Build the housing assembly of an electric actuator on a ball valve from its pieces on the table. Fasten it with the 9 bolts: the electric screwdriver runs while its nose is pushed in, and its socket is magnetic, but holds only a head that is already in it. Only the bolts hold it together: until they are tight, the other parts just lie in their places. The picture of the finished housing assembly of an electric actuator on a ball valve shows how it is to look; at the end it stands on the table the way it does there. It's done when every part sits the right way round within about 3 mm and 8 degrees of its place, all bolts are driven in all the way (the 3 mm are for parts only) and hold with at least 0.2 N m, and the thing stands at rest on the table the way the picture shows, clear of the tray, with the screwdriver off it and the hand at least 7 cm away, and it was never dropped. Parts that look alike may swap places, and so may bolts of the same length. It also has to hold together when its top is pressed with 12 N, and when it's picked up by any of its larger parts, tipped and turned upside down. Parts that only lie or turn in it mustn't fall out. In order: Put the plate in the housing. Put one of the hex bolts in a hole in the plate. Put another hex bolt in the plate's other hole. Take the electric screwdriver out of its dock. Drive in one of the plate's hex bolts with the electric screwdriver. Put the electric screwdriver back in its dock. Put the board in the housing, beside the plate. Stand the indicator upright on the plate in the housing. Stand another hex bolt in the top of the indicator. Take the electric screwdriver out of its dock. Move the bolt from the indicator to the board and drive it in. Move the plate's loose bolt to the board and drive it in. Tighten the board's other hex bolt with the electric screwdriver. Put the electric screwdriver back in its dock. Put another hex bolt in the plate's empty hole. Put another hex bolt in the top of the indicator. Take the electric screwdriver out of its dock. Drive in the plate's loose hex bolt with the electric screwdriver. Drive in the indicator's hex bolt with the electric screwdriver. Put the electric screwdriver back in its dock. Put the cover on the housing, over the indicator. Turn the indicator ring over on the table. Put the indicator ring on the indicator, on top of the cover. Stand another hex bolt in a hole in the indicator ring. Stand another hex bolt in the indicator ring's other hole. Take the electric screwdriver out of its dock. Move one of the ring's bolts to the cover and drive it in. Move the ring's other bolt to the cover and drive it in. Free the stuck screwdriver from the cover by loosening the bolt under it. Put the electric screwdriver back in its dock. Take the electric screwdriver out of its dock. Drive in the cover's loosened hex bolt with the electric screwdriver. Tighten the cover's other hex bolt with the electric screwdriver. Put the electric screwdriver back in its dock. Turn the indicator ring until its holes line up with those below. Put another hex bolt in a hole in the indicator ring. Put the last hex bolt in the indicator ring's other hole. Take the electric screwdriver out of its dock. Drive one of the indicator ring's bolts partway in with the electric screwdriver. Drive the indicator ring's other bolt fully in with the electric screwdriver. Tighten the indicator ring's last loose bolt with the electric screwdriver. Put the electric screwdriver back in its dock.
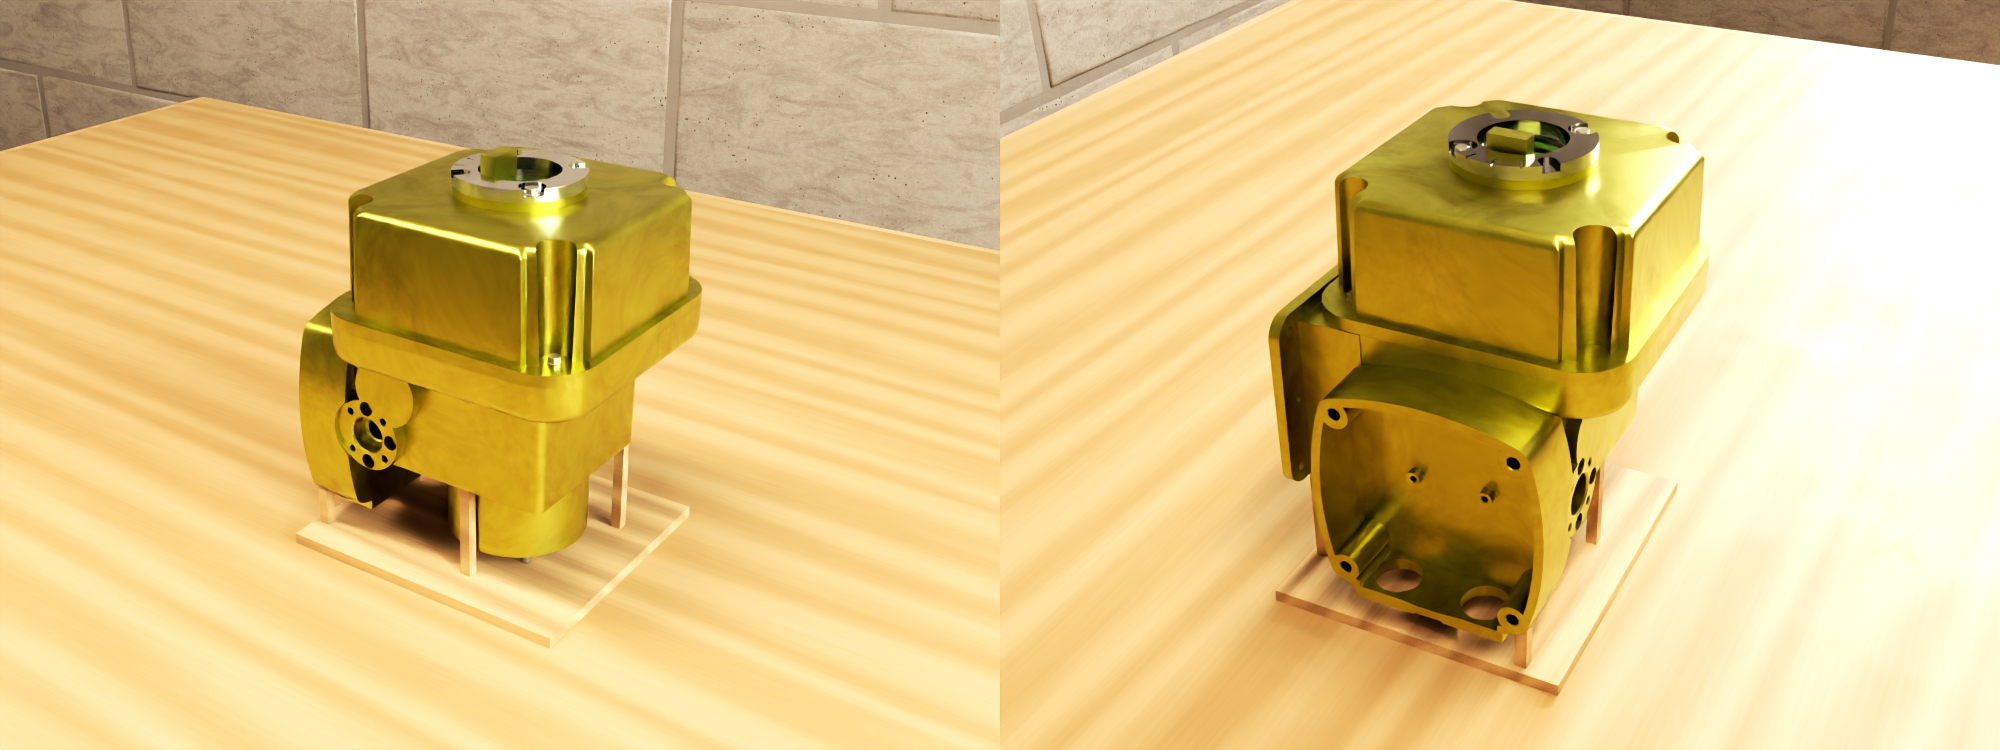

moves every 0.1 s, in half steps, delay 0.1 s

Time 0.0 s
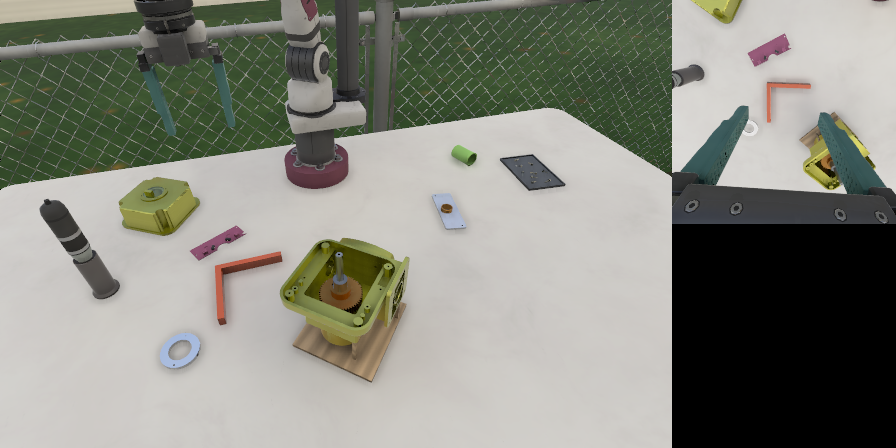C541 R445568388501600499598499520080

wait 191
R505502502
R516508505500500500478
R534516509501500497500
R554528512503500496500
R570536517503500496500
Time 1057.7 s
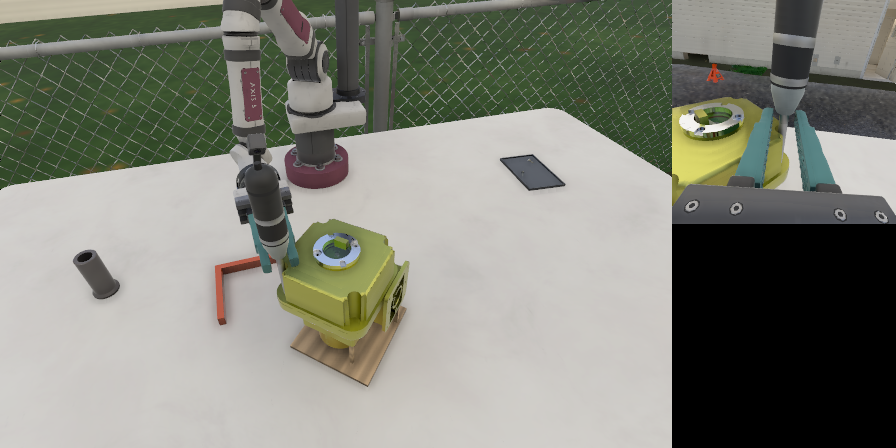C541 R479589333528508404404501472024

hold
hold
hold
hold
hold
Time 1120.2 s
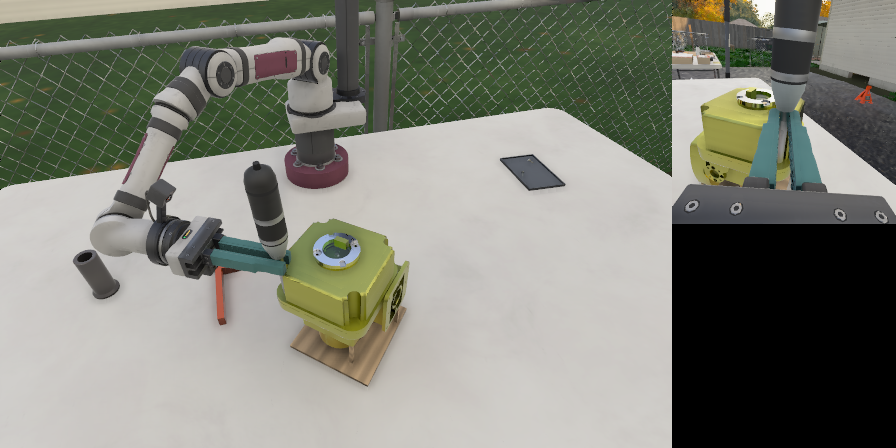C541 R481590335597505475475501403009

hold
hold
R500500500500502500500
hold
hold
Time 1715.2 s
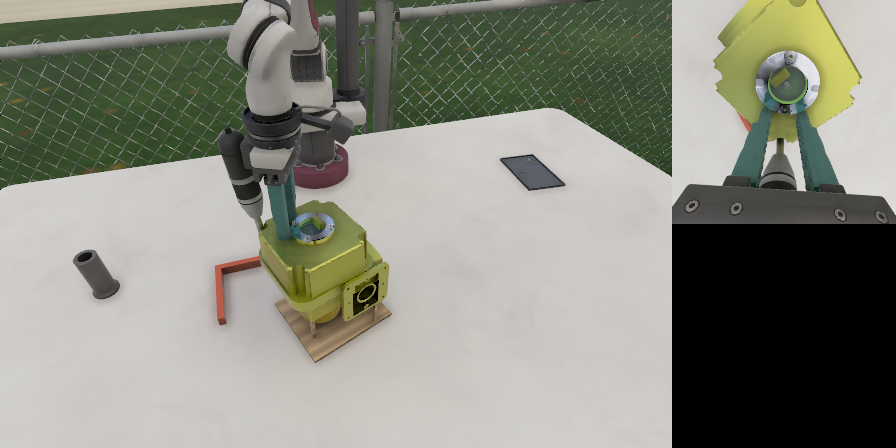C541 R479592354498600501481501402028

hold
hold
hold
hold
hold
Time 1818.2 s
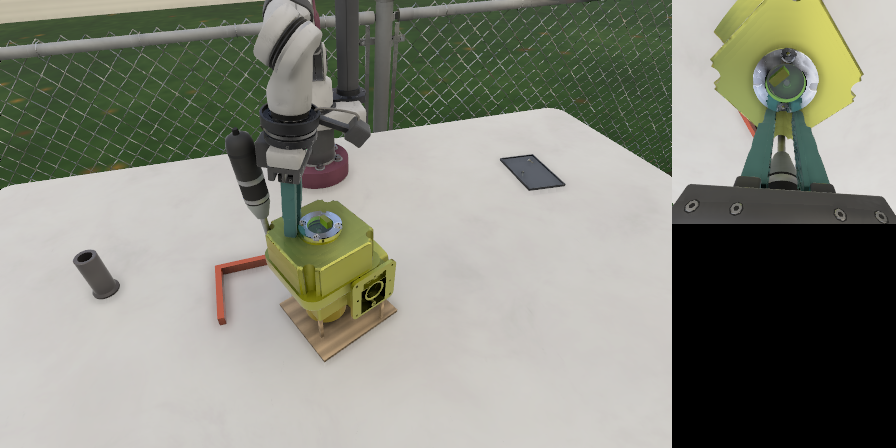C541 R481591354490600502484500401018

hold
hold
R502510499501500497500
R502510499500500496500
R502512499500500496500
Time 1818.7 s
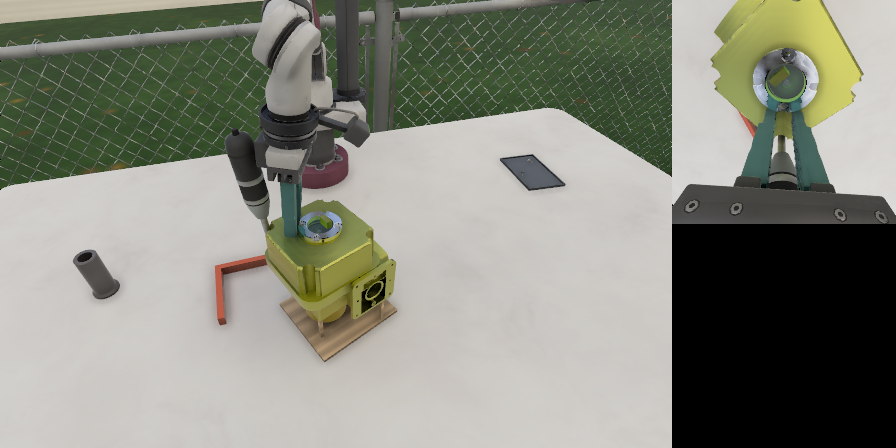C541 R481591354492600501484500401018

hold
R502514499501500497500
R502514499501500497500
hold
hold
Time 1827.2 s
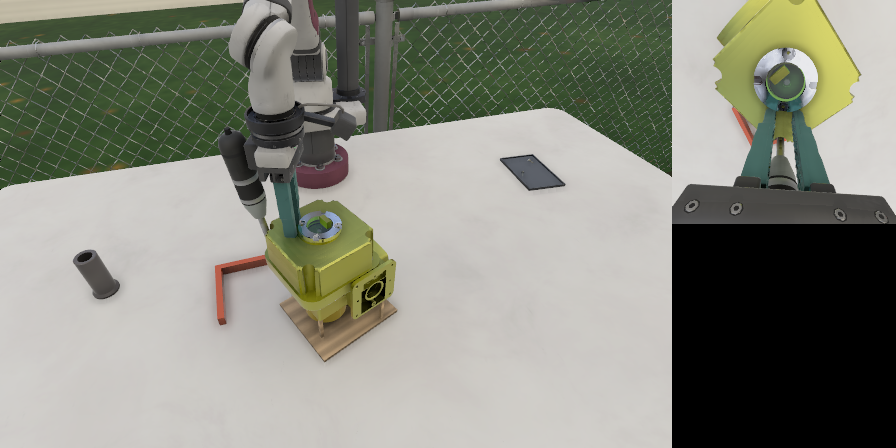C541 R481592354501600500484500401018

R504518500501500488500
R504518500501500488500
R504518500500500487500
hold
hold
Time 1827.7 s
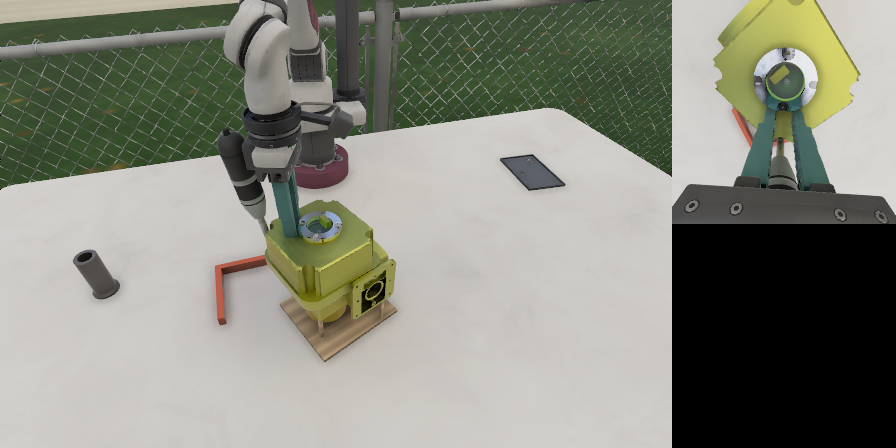C541 R481592354503600499484500401018

R505518502501502488500
hold
hold
hold
hold
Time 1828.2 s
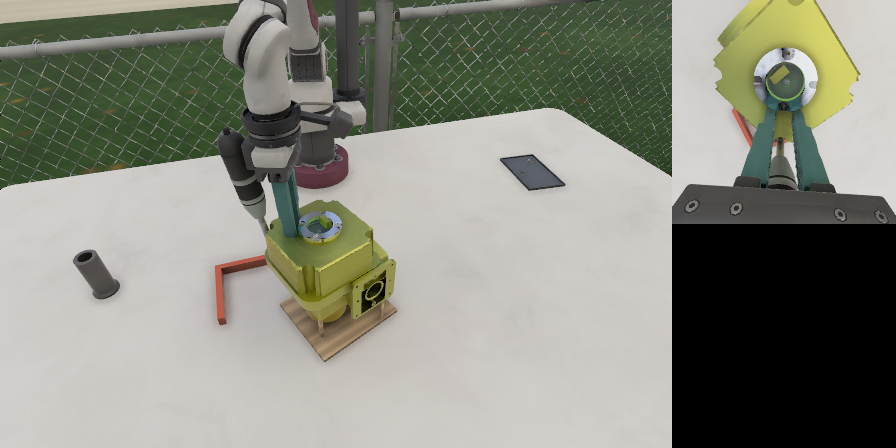C541 R481592354502600500484500401018

hold
hold
hold
hold
hold
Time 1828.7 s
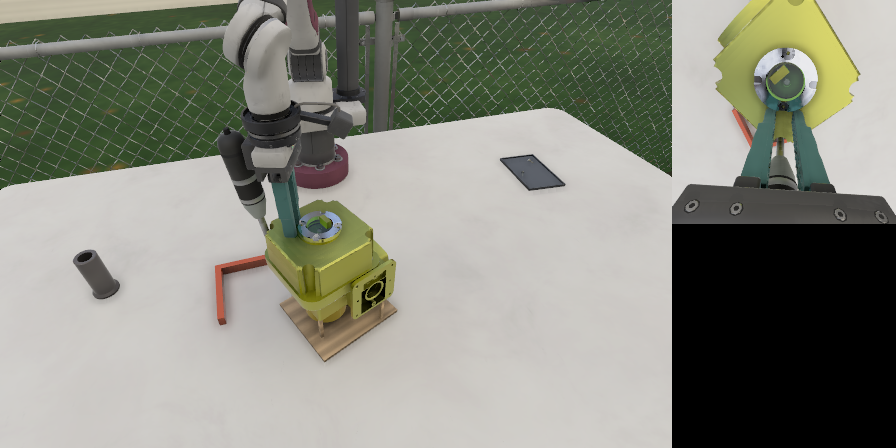C541 R481592354503600500484500401018

hold
hold
hold
hold
R504518500500500487500
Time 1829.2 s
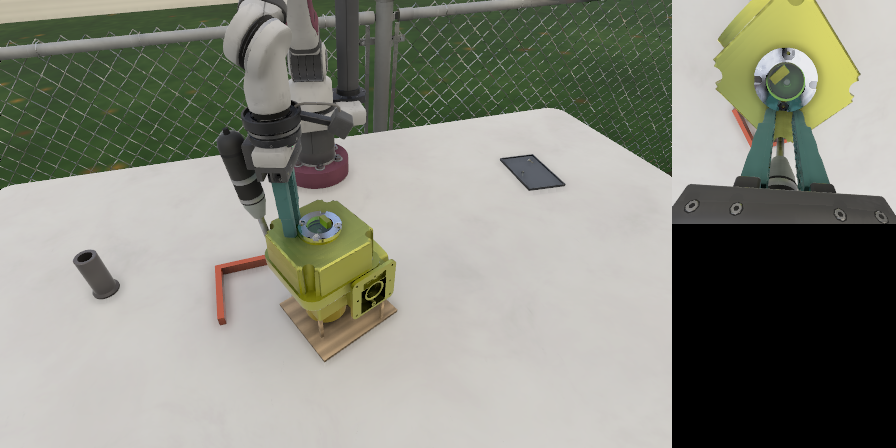C541 R481592354503600500484500401018

hold
R506520499500500487500
R506520499499500485500
R506520499498500483500
hold
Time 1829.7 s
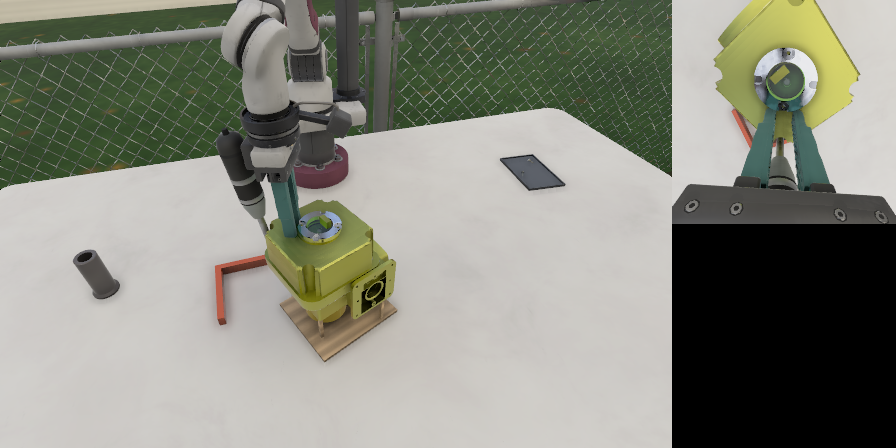C541 R481592354504600499484500401018

hold
hold
hold
R506520499499502482500
hold
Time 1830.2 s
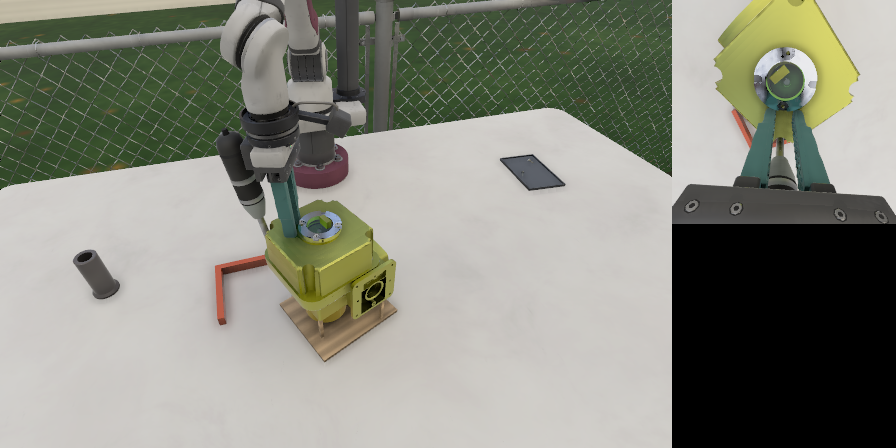C541 R481592354505600499484500401018

hold
hold
hold
R506520499499500485500
hold
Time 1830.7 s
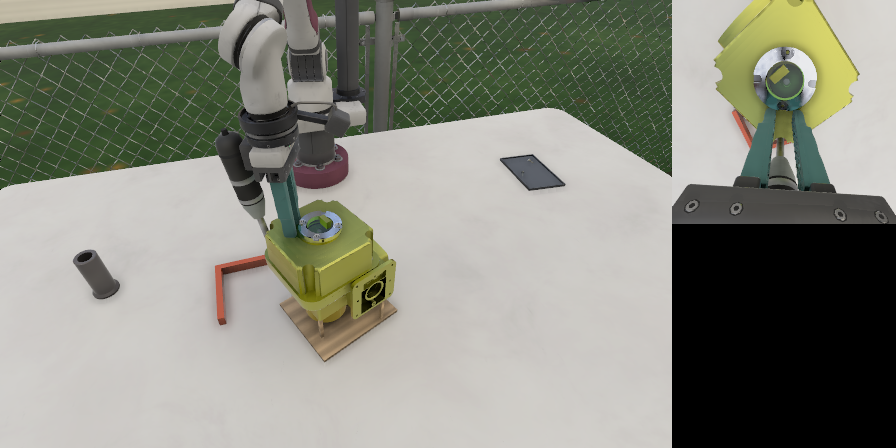C541 R481592354504600499484500401018

hold
hold
hold
hold
hold
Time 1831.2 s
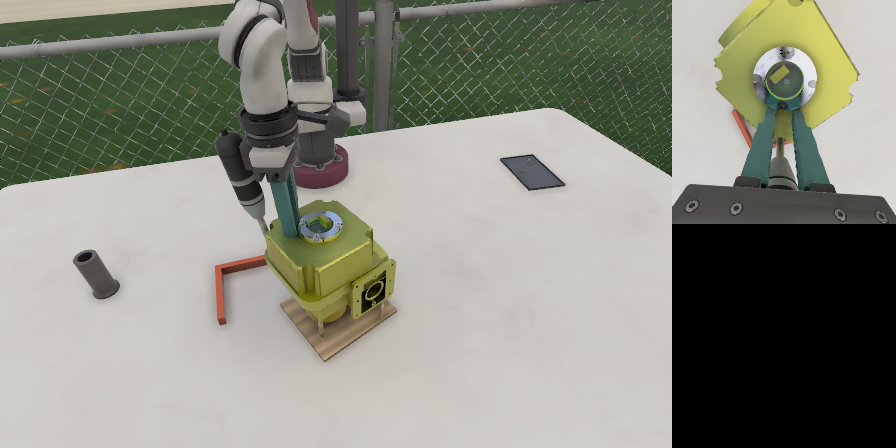C541 R481592354505600499484500401018

hold
hold
hold
hold
hold
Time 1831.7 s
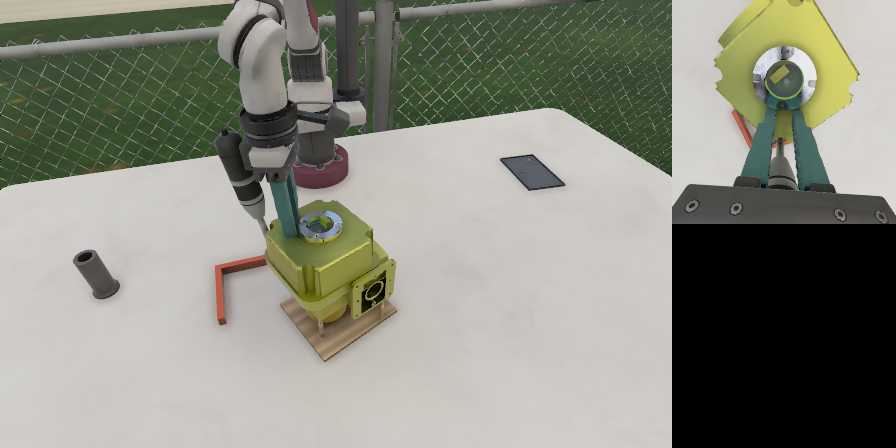C541 R481592354505600499484500401018

hold
hold
hold
hold
hold
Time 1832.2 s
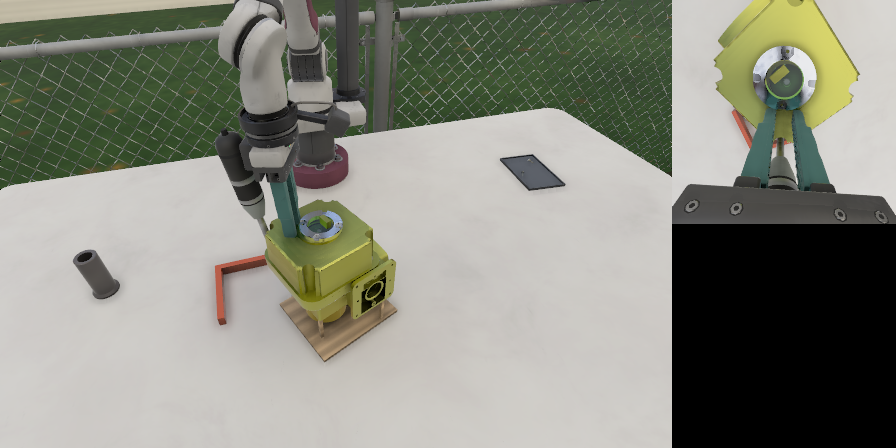C541 R481592354505600499484500401018

hold
hold
hold
hold
hold
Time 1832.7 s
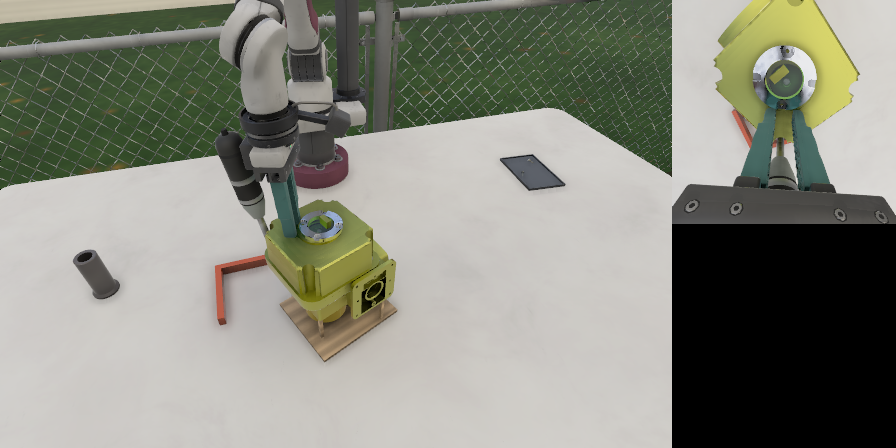C541 R481592354504600499484500401018

hold
hold
hold
hold
R509520500499500482500
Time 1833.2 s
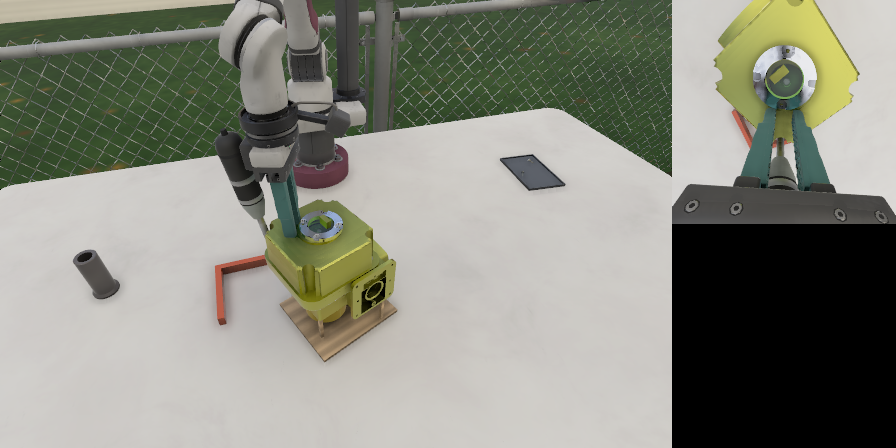C541 R481592354504600499484500401018

R509520500498500480500
R509520500498500480500
R509520500498500480500
R509520500498500479500
hold
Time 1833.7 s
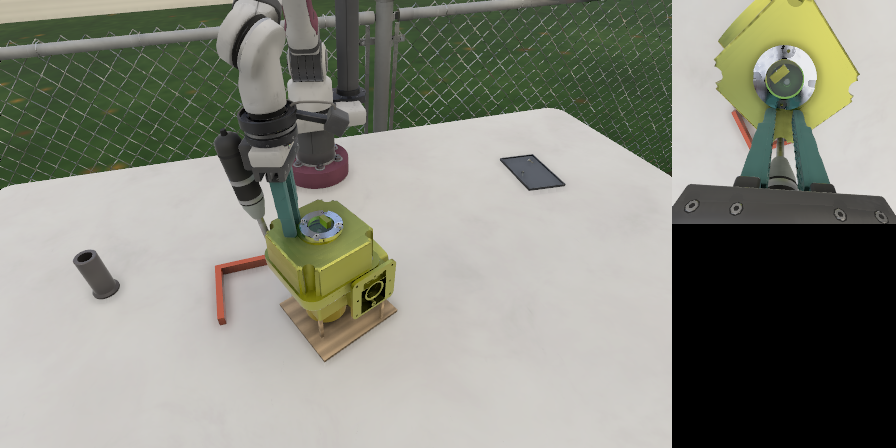C541 R481592354506600499485500401018

hold
R511520499500502479500
hold
hold
hold
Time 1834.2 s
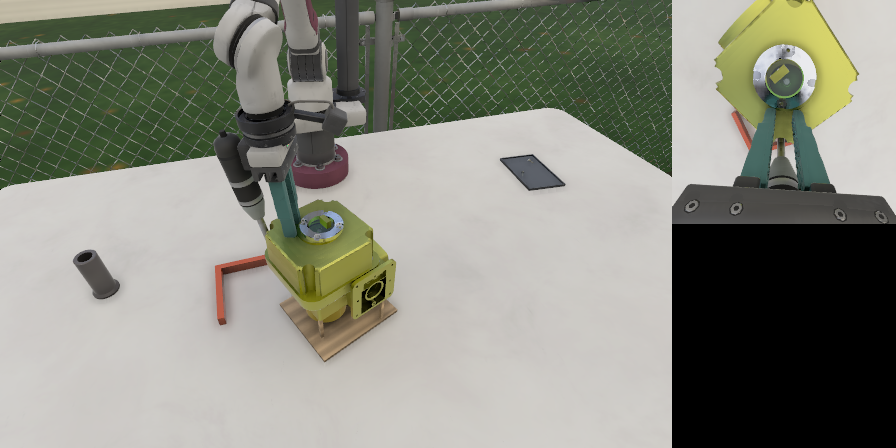C541 R481592354507600498484500401018

hold
hold
hold
hold
hold
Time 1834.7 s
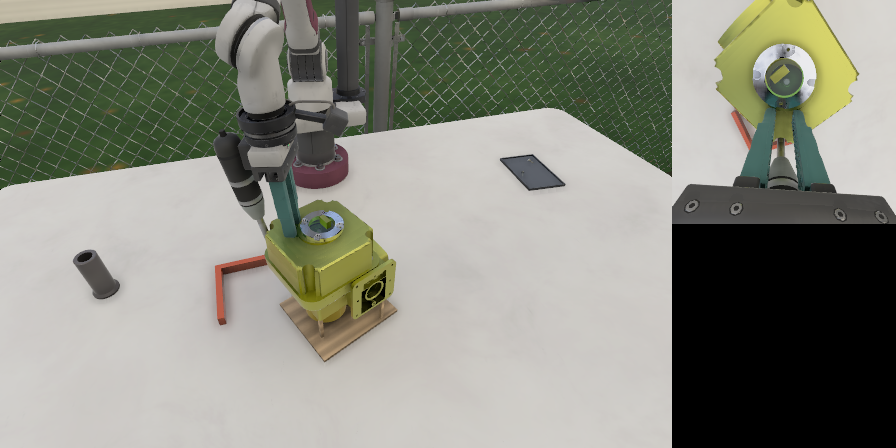C541 R481592354506600498484499401018

hold
hold
hold
hold
hold
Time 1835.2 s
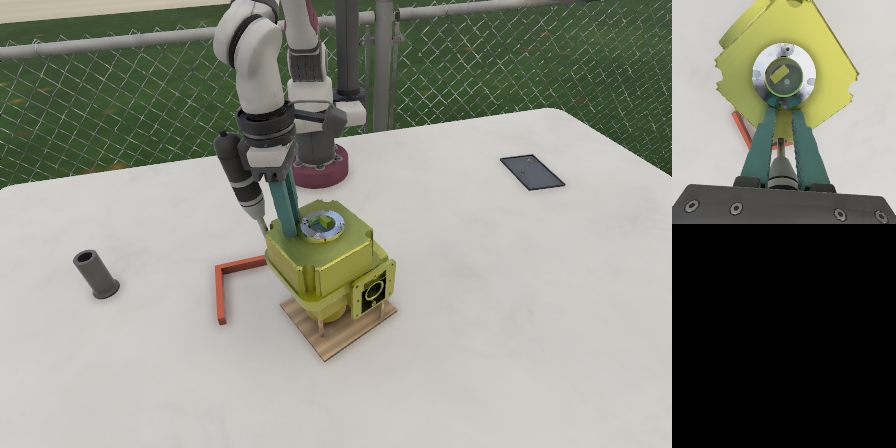C541 R481591354507600499484500401018

hold
hold
hold
hold
hold
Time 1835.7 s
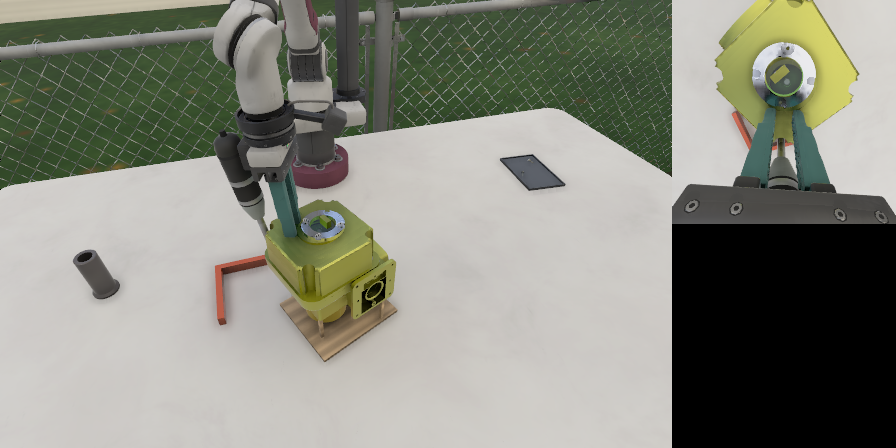C541 R481591354507600499484500401019

hold
hold
hold
hold
hold
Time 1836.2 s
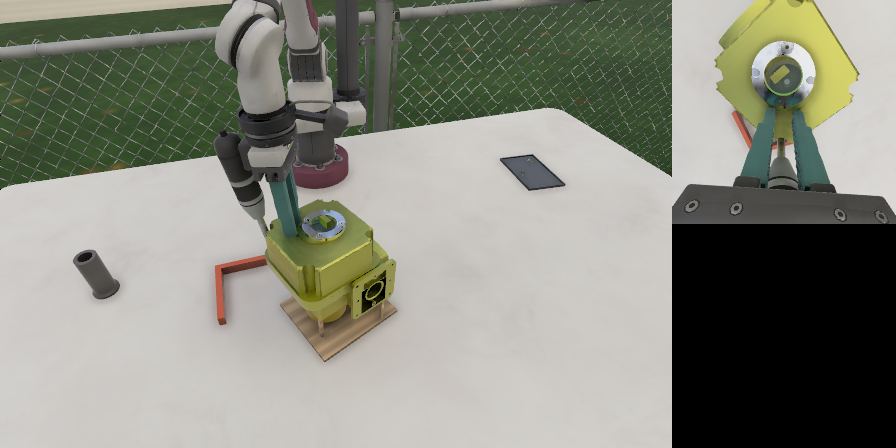C541 R481592354506600499484500401018

hold
hold
hold
hold
hold
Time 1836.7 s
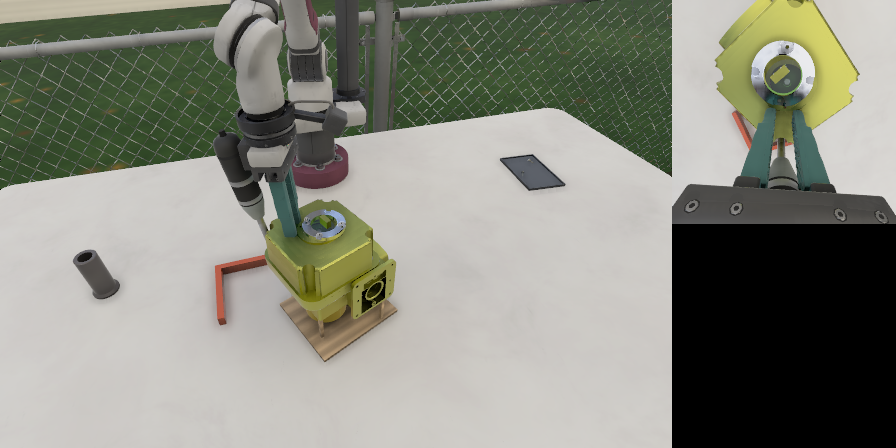C541 R481591354507600499484500401018

hold
hold
R511518499498500479500
hold
R511518499498502476500
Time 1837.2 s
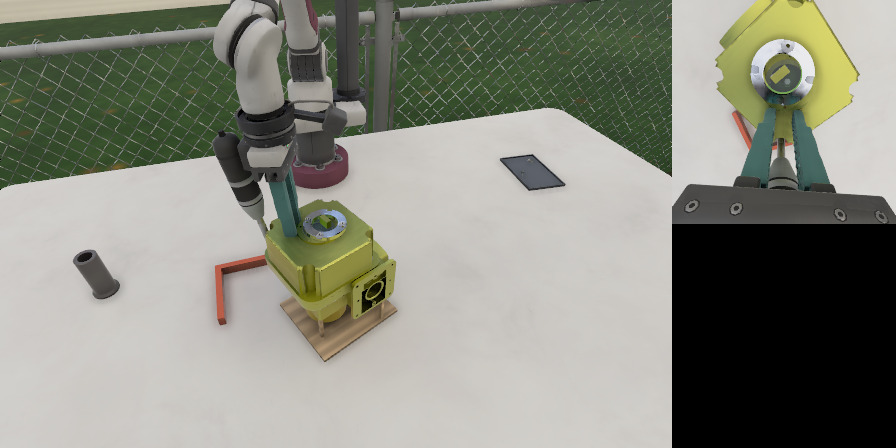C541 R481592354506600499485500401019

hold
R511518499498502476500
hold
hold
hold
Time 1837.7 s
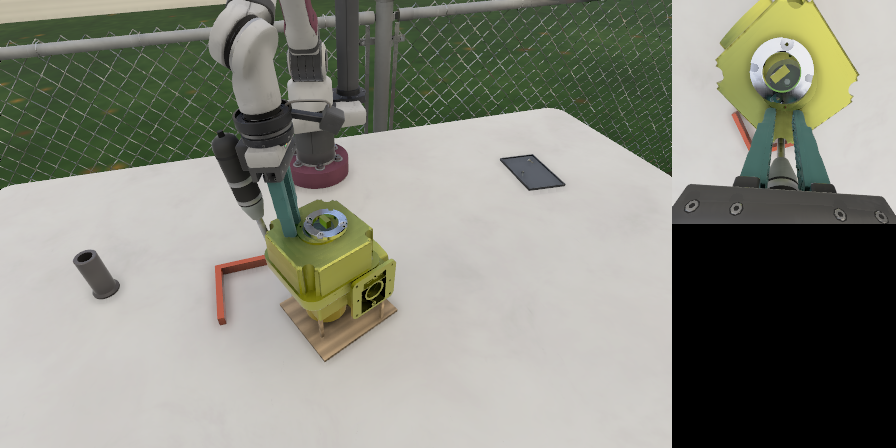C541 R481591354508600499485500401019

R512518501497502477500
hold
hold
R511518499
hold
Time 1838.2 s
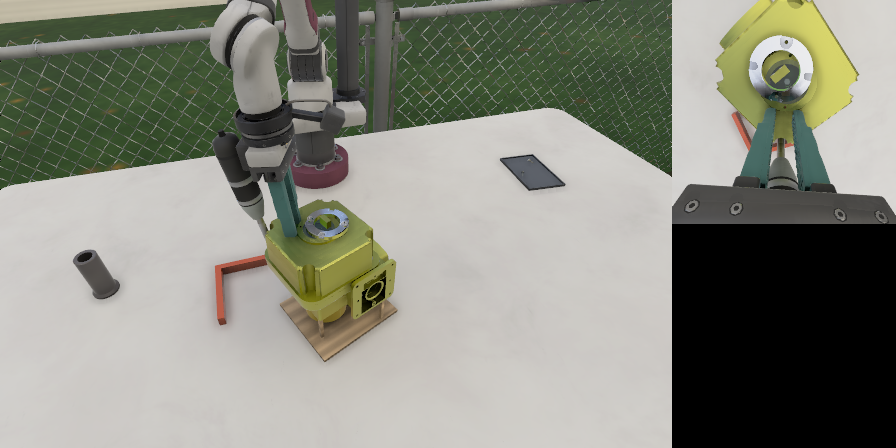C541 R481591354508600499484500401019

hold
hold
hold
hold
hold
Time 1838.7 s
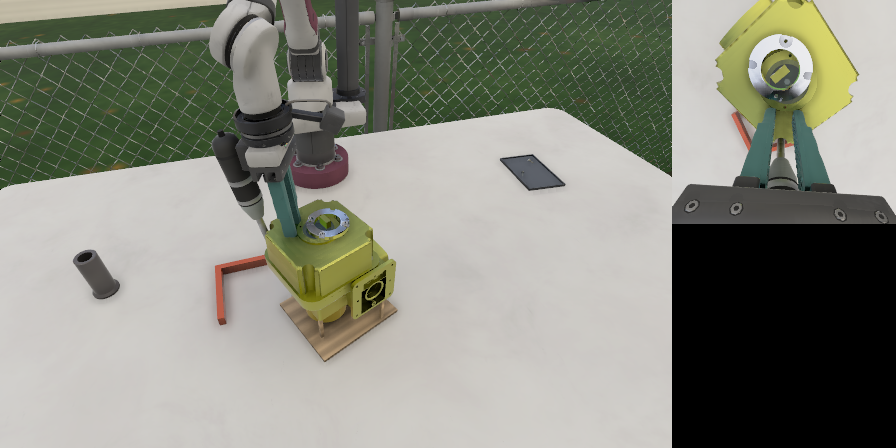C541 R481591354508600499484500401019

hold
hold
hold
hold
hold
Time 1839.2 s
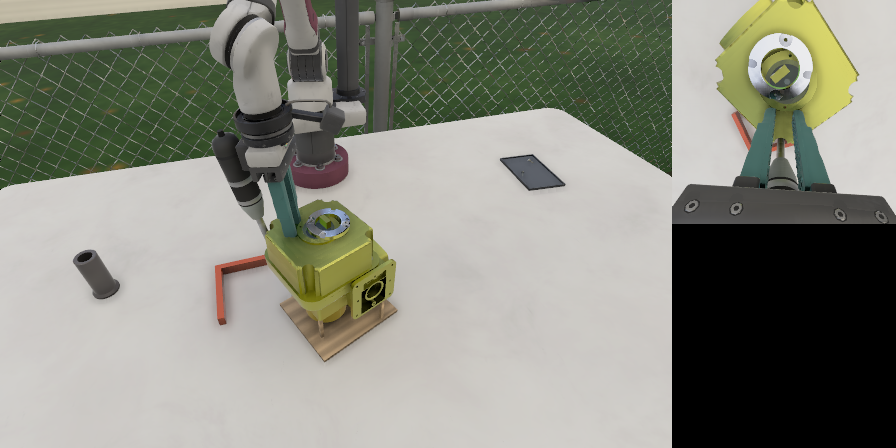C541 R481591354508600498484500401019

hold
hold
hold
hold
hold
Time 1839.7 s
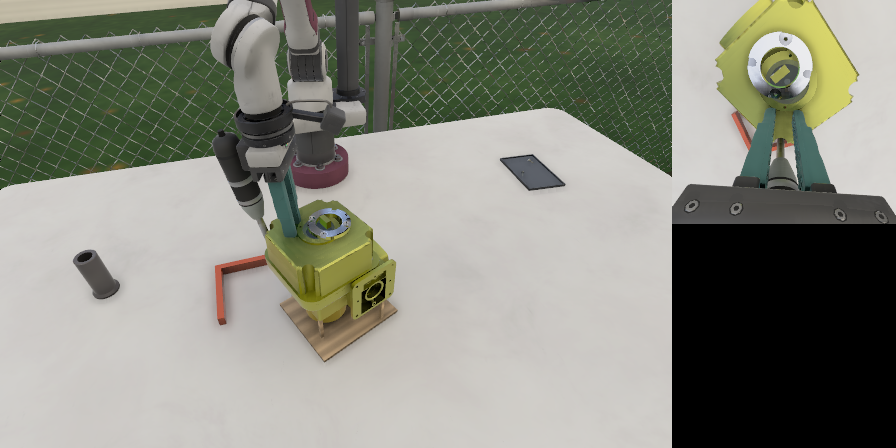C541 R481591354508600499484500401019

hold
hold
hold
hold
hold
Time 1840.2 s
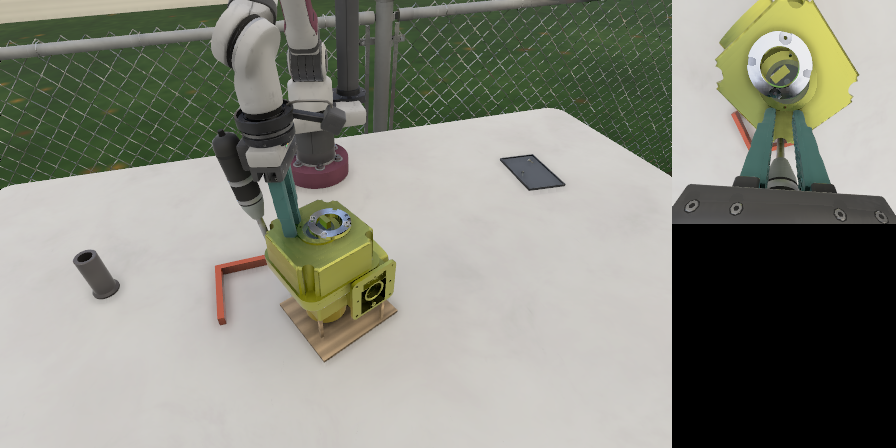C541 R481591354508600498484500401019

hold
hold
hold
hold
R512518501
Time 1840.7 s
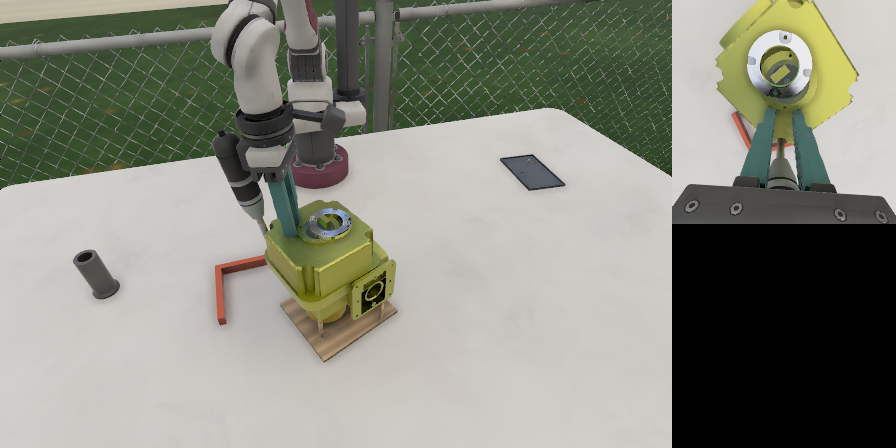C541 R481591354508600498484500401019

hold
hold
hold
hold
hold
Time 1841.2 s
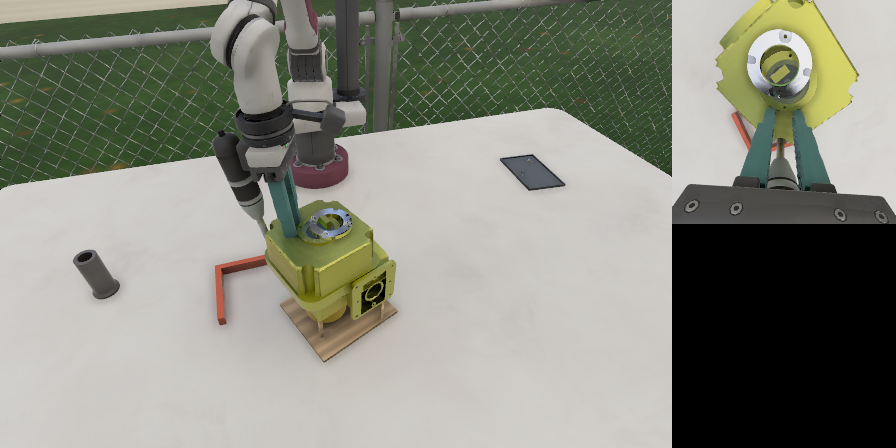C541 R481591354508600498484500401019

hold
hold
hold
hold
hold
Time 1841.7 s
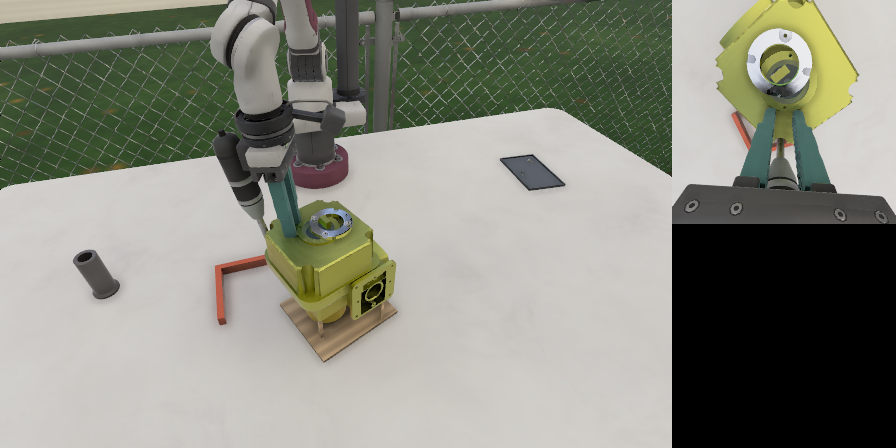C541 R481591354508600498484500401019

hold
hold
hold
hold
hold
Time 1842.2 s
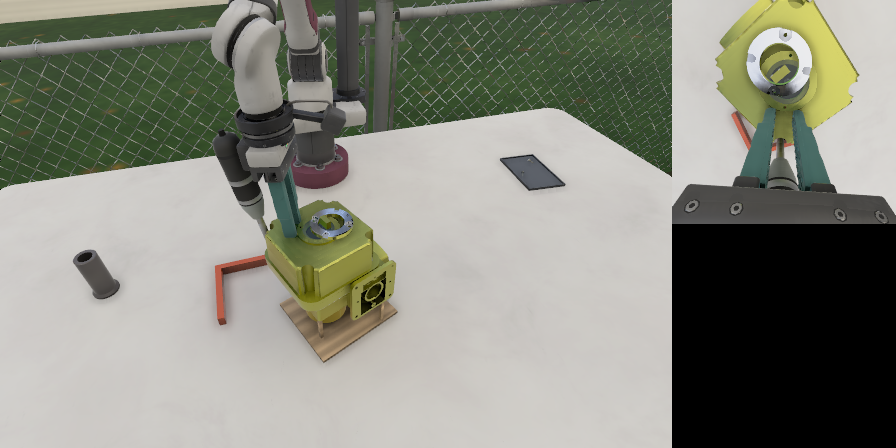C541 R481591354508600498484500401019

hold
hold
hold
hold
hold
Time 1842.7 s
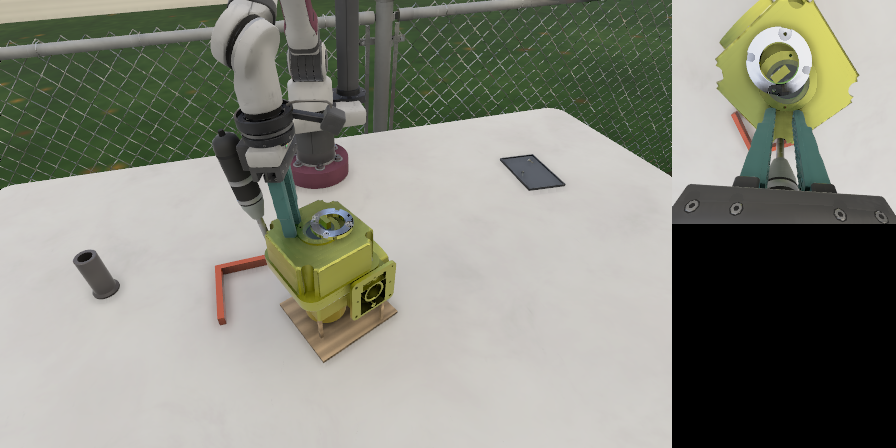C541 R481591354508600498484500401019

hold
hold
hold
hold
hold
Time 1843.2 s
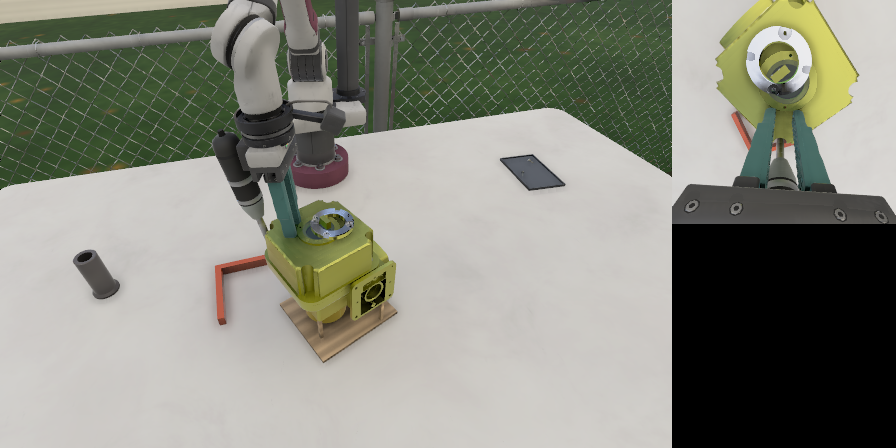C541 R481591354508600498484500401019

hold
hold
hold
hold
hold
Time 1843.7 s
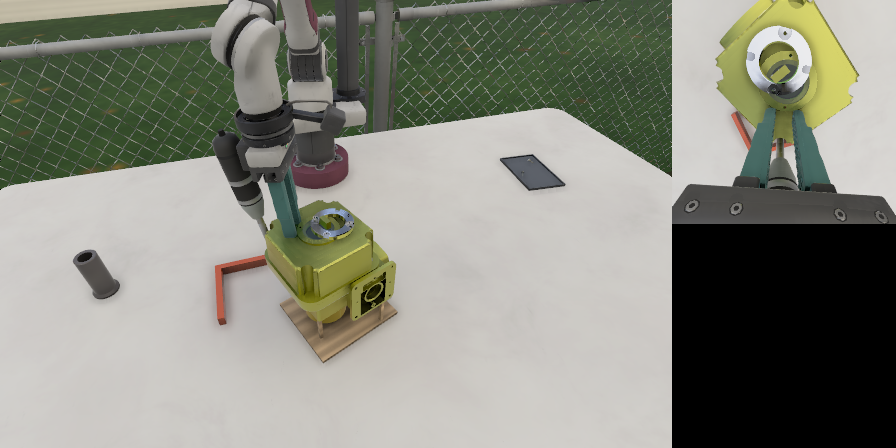C541 R481591354508600498484500401019

hold
hold
hold
hold
hold
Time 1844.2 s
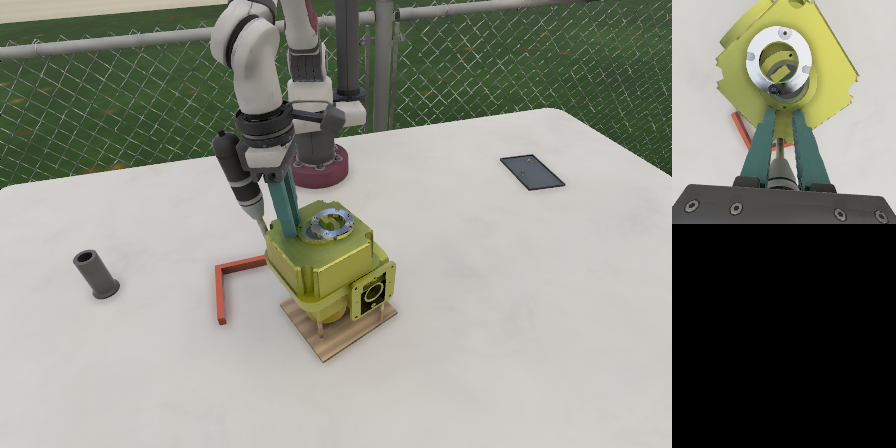C541 R481591354508600498484500401019

hold
hold
hold
hold
hold
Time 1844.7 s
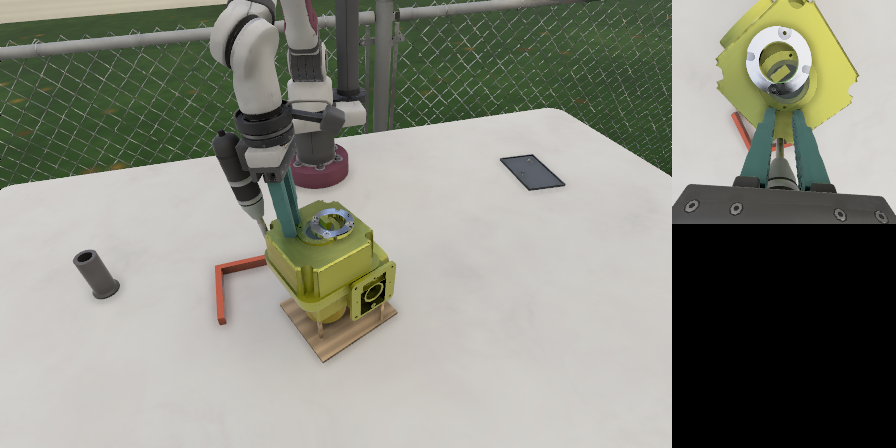C541 R481591354508600498484500401019

hold
hold
hold
R514518501498500476500
hold
